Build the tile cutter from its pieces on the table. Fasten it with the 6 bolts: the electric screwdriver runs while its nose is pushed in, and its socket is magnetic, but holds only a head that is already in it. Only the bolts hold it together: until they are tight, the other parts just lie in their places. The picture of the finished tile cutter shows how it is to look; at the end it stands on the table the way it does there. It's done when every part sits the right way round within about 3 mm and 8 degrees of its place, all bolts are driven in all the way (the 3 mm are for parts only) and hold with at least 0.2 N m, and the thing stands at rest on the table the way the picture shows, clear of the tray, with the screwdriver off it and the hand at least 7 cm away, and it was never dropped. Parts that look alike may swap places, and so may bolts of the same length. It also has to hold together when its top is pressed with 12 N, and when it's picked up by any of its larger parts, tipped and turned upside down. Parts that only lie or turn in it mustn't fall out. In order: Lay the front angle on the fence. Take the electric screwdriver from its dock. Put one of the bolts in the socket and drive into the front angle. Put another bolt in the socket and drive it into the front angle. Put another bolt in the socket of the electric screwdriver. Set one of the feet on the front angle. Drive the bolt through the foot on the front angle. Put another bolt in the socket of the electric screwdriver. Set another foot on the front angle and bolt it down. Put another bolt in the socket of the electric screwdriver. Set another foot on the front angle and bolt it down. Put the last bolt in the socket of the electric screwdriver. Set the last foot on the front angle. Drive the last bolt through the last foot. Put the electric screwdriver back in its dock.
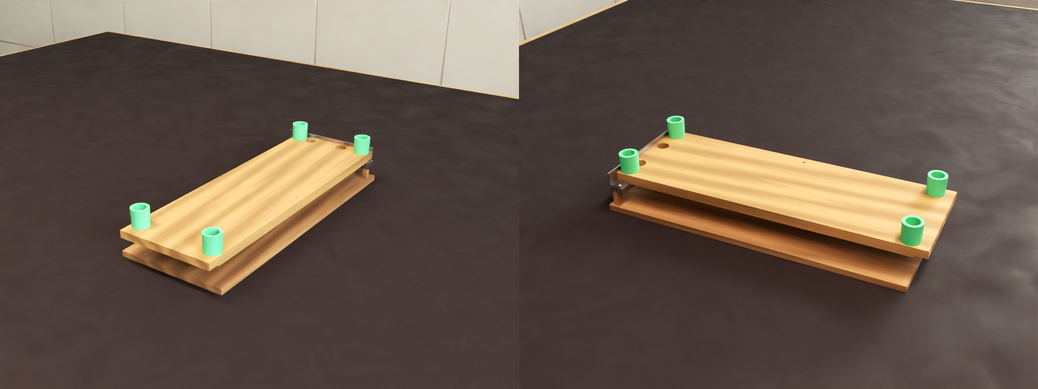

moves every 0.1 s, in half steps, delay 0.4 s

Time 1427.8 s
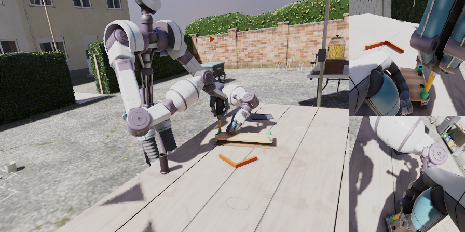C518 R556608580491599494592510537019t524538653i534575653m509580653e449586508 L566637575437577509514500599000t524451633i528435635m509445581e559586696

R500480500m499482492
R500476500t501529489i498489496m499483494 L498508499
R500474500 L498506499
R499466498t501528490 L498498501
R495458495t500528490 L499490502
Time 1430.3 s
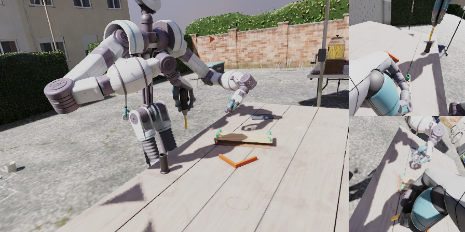C518 R502578526494599491575511566018t524540653i534575654m508581655e384539477 L567609592438578509514500599000t525450632i528436635m509445581e563573714

R430528429499488502500 L501476519
R433532434499488502500 L500478516
R443538443499490502500 L500482515
R456540457499494502500 L501486511
R475538477499496502500 L500490508
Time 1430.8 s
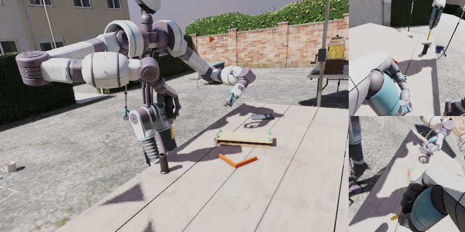C518 R484582506495599491566510574018t524540653i534575653m508581655e363509479 L568601598438578509514500599000t525450632i528436635m509445581e564568721

R492530492 L500490506
R499516502 L501494504
hold
R499498502 L499500502
hold
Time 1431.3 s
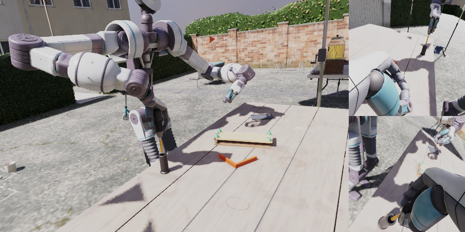C518 R472592495495599490561511578018t524540653i534575653m508581655e358493481 L568597601437577509514500599000t525450632i528436635m509445581e564565724

R500498500501500498500
hold
hold
Ri499495498
hold
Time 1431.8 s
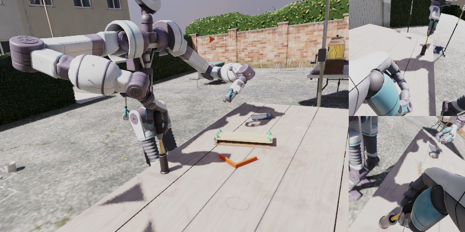C518 R472594495495599490561511578018t524540653i534575653m508581655e359495480 L568596601437577509514500599000t525450632i528436635m509445581e565564725

hold
Rt498520493
Rm500486494
Ri499494498
Rt498521493
Rt498522492m500485494
Ri498493498
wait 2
Rt499522492i499494498
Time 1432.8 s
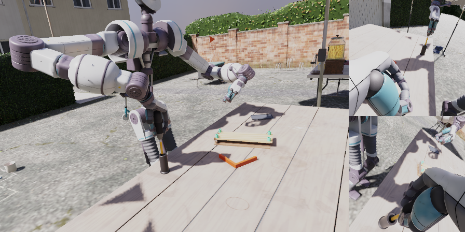C518 R472594495495599490561510578017t524540653i534575653m509581655e359494481 L568596601437577509514500599000t525450632i528436635m509445581e565564725

hold
R499500502
R503512503499500496500
R505526504498500493500
R503544503
R502556501
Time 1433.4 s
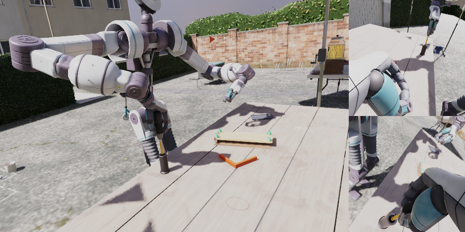C518 R472594495495599490561510578017t524540653i533574654m509581655e359494481 L568596601437577509514500599000t525450632i528436635m509445581e565564725

R502560501
R500556500t499521493
R499544502
R499532502
R499524502
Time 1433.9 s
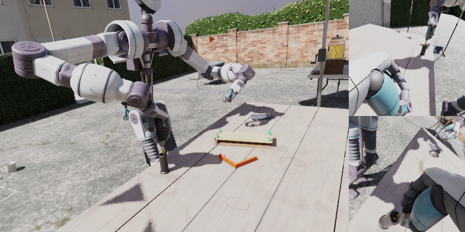C518 R473605495498599490562509578017t524540653i533574654m509581655e359500480 L568596601437577509514500599000t525450632i528436635m509445581e565564725

R498520501i499495498
R500510500
R502502501
hold
Rt499522492
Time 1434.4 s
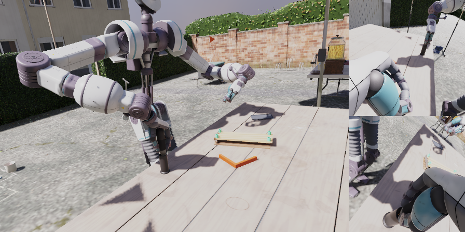C518 R473616496498599489561509578017t524540653i533574653m509581655e360510481 L568596601437577509514500599000t525450632i528436635m509445581e565564725

Ri499494498
hold
Rt499523492
R502500501
hold
Rm499485494
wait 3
Rt498524492
hold
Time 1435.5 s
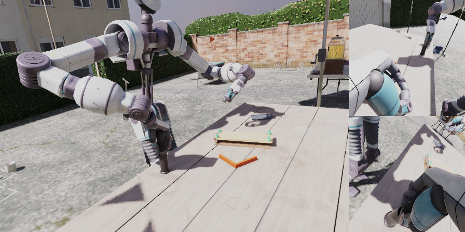C518 R473617495498599489562510578017t525540653i534574653m509581655e360511481 L568596601437577509514500599000t525450632i528436635m509445581e565564725

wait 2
Rt498523492
hold
R502502501t499514496i499497499m500491497
Rt500502500i500499500m500498500
Rt500499500i500501500m500501500
hold
Rt499500500i500502500m500501500
Rt499500500m500501500
Ri500502500m500502500
Rt499500499m500502500
Rt499499499i500502500m500502500
Rt498495499i500505500m500503500
Rt497494500i500505501m500501500
Rt496495500i500505501
Rt498497501i500505501m500501500
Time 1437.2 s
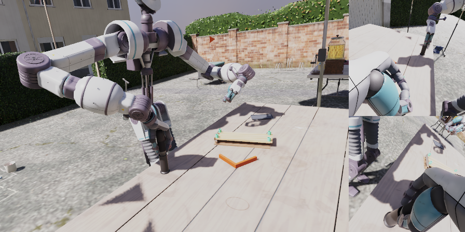C518 R473617496498599489562509578024t525536653i534577653m509584655e360511481 L568596601437577509514500599000t525450632i528436635m509445581e565564725

Rt499495500i500507500m500504499
Ri500506500
Ri500504500m500503500
hold
hold
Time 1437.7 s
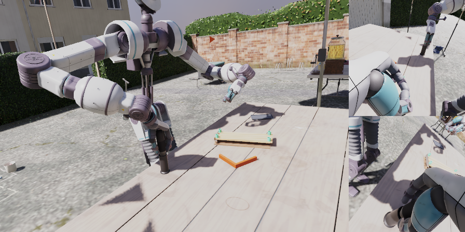C518 R473617496498599489562509578035t521530653i534585654m509586655e360511481 L568596601437577509514500599000t525450632i528436635m509445581e565564725

R500494500t500497500i500503500m500503500
R500478500t500495500i500505500m500505500
R500464500t500497500i500502500m500502500
R502454501t500496500i500504500m500504500
R502448501i500502500m500502500
R500436500t500495500i500505500m500505500
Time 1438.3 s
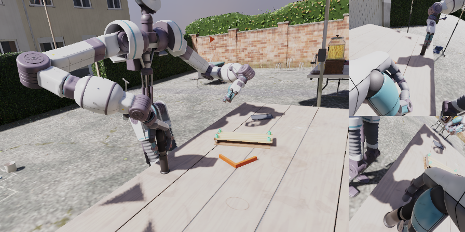C518 R473616496498599489561509578046t521525653i534591654m509591655e360511481 L568596601437577509514500599000t525450632i528436635m509445581e565564725

R500426500t500498500i500502500m500501500
R499418502t500496500i500504500m500504500
R499418502t500498500i500502500m500502500
R500422500t501495500i500505500m500505500
R500432500t501498500i500501500m500501500
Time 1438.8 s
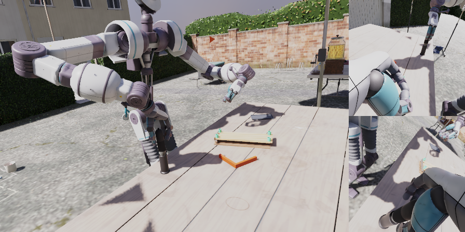C518 R473601496498599489562510578057t521519653i534597654m509597655e359500480 L568596601437577509514500599000t525450632i528436635m509445581e565564725

R501450498t500496500i500504500m500504500
R500468500t500494500i500506500m500506500
R500486500t500491500i500509500m500509500
hold
hold
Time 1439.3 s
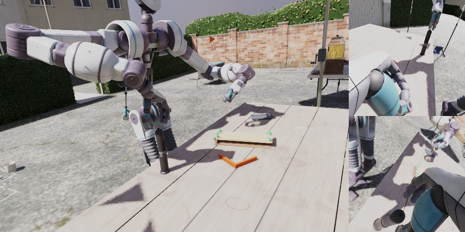C518 R473581496498599489562510578065t522515653i534601654m509601655e357483482 L568596601437577509514500599000t525450632i528436635m509445581e565564725

hold
hold
hold
hold
hold
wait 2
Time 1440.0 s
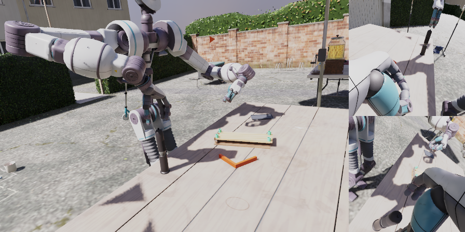C518 R473578496498599489562509578083t521506653i534610655m509610655e357480482 L568596601437577509514500599000t525450632i528436635m509445581e565564725

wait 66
Lt500501500i500499499m500500501
Lt499510503i498488501m500501506
Lt499518501i497478500m499500507
Lt499520502i497478500m499500508
Lt500515501m500500507
Lt500508500
hold
Lt500501499m500500501
hold
hold
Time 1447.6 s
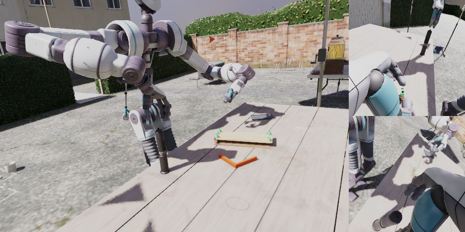C518 R473578496498599489562509578083t521506653i534610655m509610655e357480482 L568596601437577509514500599020t524470634i525413635m508445590e565564725

hold
hold
hold
hold
hold
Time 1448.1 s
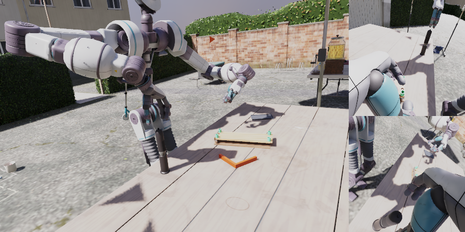C518 R473578496498599489562509578083t521506653i534610655m509610655e357480482 L568596601437577509514500599023t524473634i525412635m509446593e565564725

hold
hold
hold
hold
hold
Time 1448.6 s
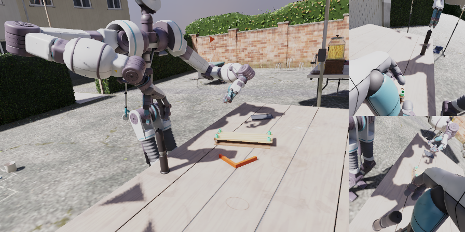C518 R473578496498599489562509578083t521506653i534610655m509610655e357480482 L568596601437577509514500599023t524473634i525412635m509446593e565564725

done
